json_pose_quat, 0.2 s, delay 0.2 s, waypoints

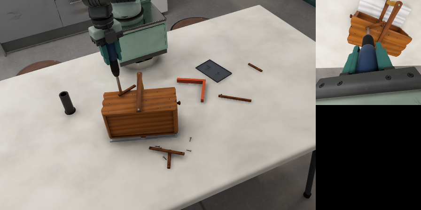R 388 -198 323, 8 1 -100, -16 99 0, 34. Camera 1240 -337 920, -67 22 -70, 39 92 -8
{"arm": {"position": [0.388, -0.198, 0.323], "rotation": [0.042, -0.082, 0.996, 0.003], "gripper": 0.034}}

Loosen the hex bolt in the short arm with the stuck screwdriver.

{"arm": {"position": [0.388, -0.198, 0.326], "rotation": [0.041, -0.081, 0.996, 0.004], "gripper": 0.000}}
